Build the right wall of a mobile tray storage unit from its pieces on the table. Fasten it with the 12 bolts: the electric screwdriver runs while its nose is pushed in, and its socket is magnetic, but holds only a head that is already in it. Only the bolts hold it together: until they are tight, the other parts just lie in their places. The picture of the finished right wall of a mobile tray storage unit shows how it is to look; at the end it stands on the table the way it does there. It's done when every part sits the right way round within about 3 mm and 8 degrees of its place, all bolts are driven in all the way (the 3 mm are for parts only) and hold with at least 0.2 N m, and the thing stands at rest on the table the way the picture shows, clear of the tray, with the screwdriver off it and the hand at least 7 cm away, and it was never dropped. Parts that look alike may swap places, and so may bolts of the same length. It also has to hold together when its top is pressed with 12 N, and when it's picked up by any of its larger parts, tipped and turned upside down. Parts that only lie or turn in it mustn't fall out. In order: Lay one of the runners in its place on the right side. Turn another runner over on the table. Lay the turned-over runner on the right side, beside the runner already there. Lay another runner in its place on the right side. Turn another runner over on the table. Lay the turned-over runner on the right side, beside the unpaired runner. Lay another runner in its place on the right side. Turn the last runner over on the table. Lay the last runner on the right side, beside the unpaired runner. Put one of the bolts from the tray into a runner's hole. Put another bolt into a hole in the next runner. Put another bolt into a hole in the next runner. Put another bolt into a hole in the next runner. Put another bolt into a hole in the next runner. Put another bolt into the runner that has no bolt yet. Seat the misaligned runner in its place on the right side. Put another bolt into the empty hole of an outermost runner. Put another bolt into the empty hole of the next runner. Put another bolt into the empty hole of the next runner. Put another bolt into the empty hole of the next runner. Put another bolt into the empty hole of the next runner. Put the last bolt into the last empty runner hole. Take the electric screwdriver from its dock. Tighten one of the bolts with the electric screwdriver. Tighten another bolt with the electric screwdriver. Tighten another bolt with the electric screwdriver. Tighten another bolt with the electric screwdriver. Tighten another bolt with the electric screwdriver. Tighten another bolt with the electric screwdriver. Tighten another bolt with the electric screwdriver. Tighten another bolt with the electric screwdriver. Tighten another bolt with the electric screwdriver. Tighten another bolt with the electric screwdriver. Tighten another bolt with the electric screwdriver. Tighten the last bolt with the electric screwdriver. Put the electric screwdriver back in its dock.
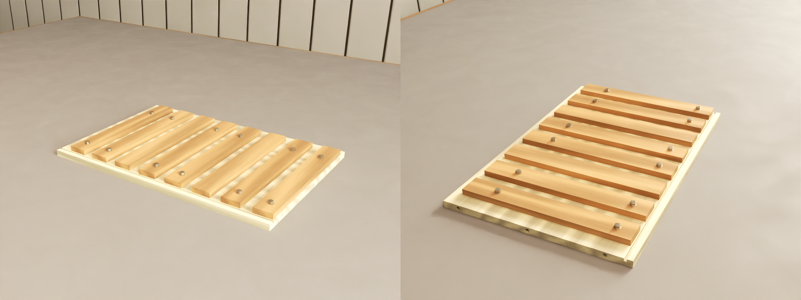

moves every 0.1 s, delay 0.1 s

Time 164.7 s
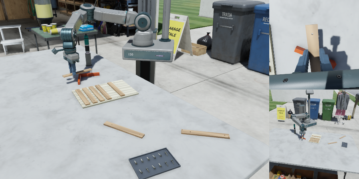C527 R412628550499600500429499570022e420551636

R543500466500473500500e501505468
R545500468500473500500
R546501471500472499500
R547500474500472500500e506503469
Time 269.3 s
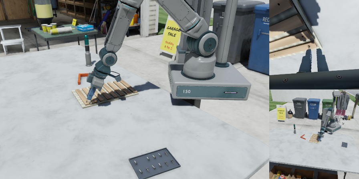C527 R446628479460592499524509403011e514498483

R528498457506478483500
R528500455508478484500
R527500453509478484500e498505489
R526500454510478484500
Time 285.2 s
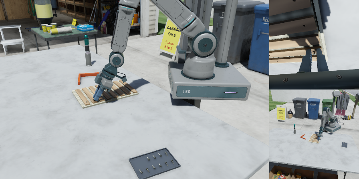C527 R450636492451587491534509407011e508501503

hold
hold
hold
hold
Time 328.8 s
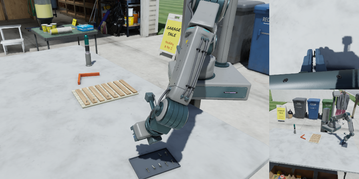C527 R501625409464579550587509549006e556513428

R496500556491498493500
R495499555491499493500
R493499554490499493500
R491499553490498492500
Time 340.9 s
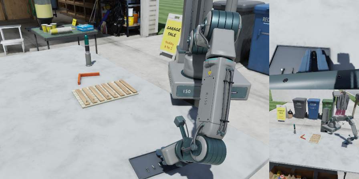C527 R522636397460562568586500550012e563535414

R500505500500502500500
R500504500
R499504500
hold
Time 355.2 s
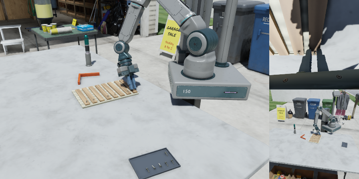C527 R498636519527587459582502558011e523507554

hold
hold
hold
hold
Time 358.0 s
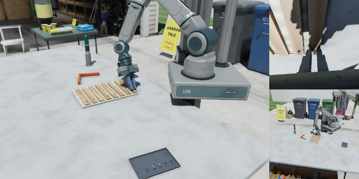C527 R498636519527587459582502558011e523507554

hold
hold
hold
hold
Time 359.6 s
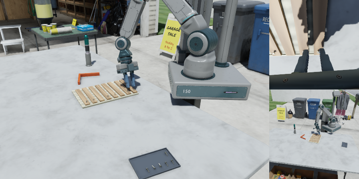C527 R493633520513597478586500552024e524497540

R484501500520506510500
R488501500515504507500
R493500501509503504500
hold
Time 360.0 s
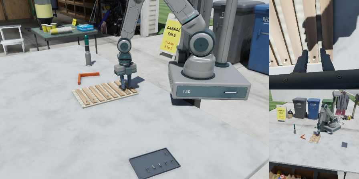C527 R487633520501600499589499545027e520493520

R499500500501500501500
hold
hold
hold
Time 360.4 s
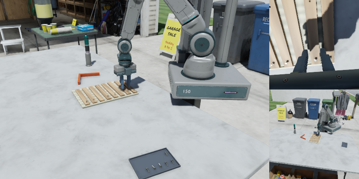C527 R487633520500600500589500545027e520492519

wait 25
R500502501
R500506501
R500509501
R500509500
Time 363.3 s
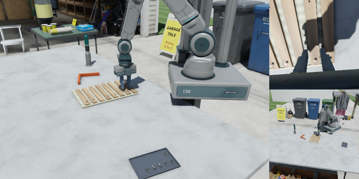C527 R487635520500600500589500545027e518494520

R501508499
R500506499
R500505500
hold
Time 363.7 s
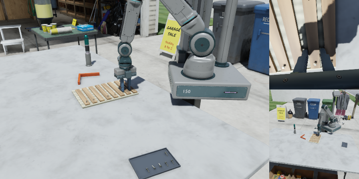C527 R487638520500600500589500545027e516496520

hold
hold
hold
hold
R500500500500500500473
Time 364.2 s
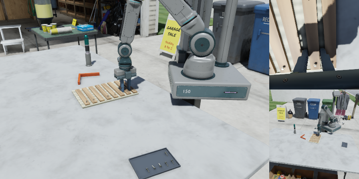C527 R487639520500600500589500545027e516496520

hold
hold
hold
hold
hold
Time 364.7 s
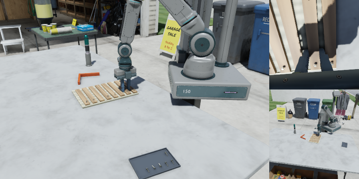C527 R487639520500600500589500545022e516496520

hold
hold
hold
hold
R500498500
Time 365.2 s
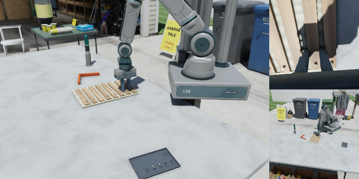C527 R487639520500600500589500545022e516496520

R500497500
R500497500
R500498499500498500500
hold
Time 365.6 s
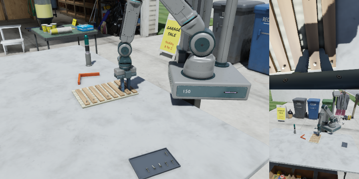C527 R487638520500600500589500545022e516495520

R499500499500498500500
hold
R500500500500499500500
hold
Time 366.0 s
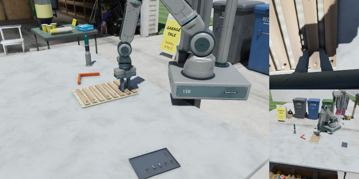C527 R487638520500600500588500548022e516495520

hold
hold
hold
hold
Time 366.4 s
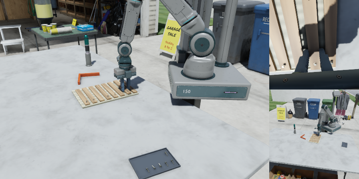C527 R487638520500600500588500548022e516495520

hold
hold
hold
hold
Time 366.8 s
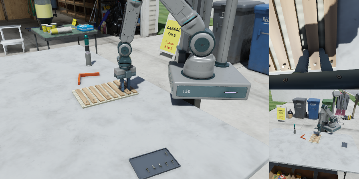C527 R487638520500600500588500548022e516495520

hold
hold
hold
hold
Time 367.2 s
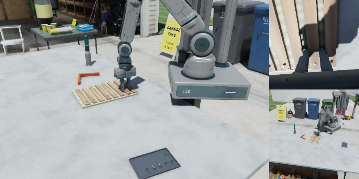C527 R487638520500600500588500548022e516495520

hold
hold
hold
hold
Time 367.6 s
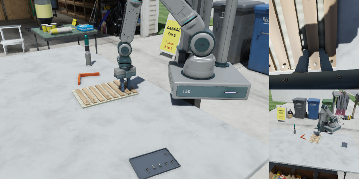C527 R487638520500600500588500548022e516495520

hold
hold
hold
hold
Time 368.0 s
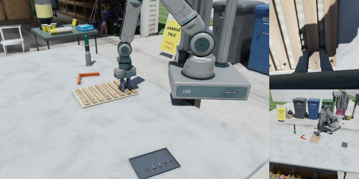C527 R487638520500600500588500548022e516495520

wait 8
R499502500
R499503500
R499504500
R500503500
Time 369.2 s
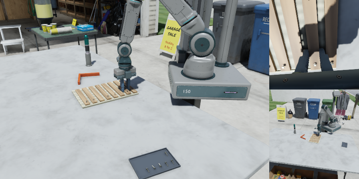C527 R487638520501600500588500548022e516496520

hold
hold
hold
hold
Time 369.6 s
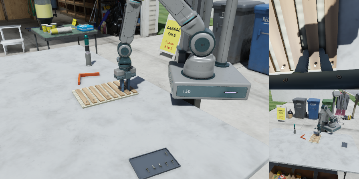C527 R487639520500600500588500548022e515496520

hold
hold
hold
hold
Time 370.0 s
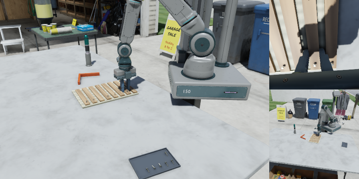C527 R487639520500600500588500548022e515496520

hold
R500500500500500500515
R500500500500500500505
hold
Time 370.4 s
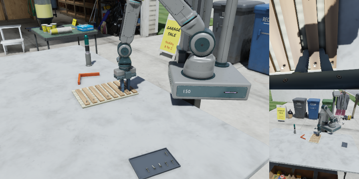C527 R487639520501600500588499548034e515496520

hold
hold
hold
hold
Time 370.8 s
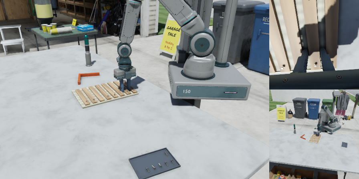C527 R487639520500600500588500548027e515496520

hold
hold
hold
hold
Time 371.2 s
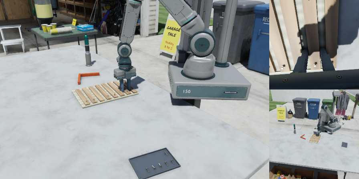C527 R487639520500600500588500548027e515496520

hold
hold
hold
hold
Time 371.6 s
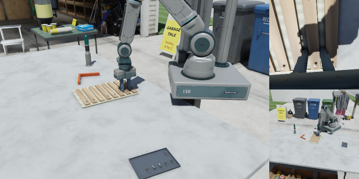C527 R487639520500600500588500548027e515496520

hold
hold
hold
hold
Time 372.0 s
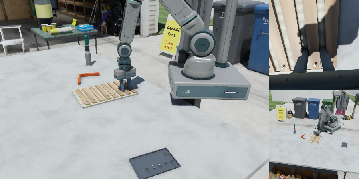C527 R487639520500600500588500548027e515496520

hold
hold
hold
hold
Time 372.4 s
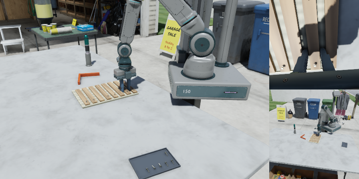C527 R487639520500600500588500548027e515496520

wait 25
R500496499
R501486497501500501500
R501476491503500502500
R499474476505500503500
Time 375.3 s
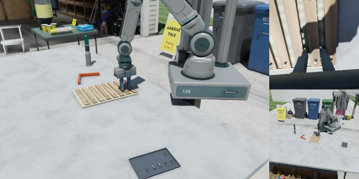C527 R487633518499600502588500548027e520492517

R496478461508500504500
R492488451510500505500e509493434
R491495447510500505500e506501435
R492500446510500505500e506506436
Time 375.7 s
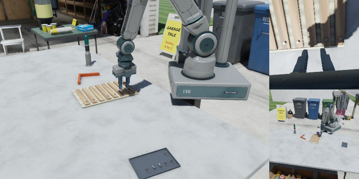C527 R485627500492599514588500548027e524488492

R495501445511500506500
R500501444511500506500
R506500444510500506500
R512499447510500506500
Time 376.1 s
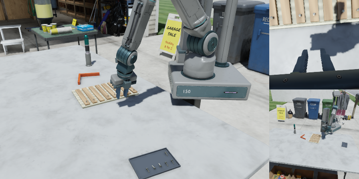C527 R484628477485595529588500548027e531492465

R518499449510500505500
R523499449510500505500
R524499450509500505503e529512464
R523500450509500505500
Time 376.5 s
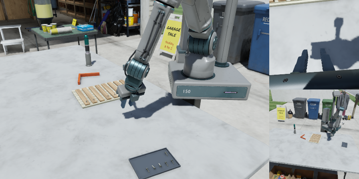C527 R493627456478588542588500548030e545497446

R521500449508500504494
R520500448508500504500
R520500448508500504497
R518501448508500504500
